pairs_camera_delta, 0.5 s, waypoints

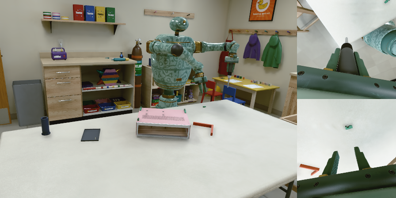R 454 -62 1820, 22 97 -3, 77 -16 61, 40. L 713 -246 1932, -4 96 28, -96 -12 27, 33. Base. Camera 600, 4 -95 -30

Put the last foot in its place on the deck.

R: position x=-1 y=+0 z=-1 rotation rx=+0.1 ry=+0.0 rz=-0.1 | L: position x=-1 y=-1 z=-1 grip=-33 | base forward=-8 left=+18 turn_left=+0.0
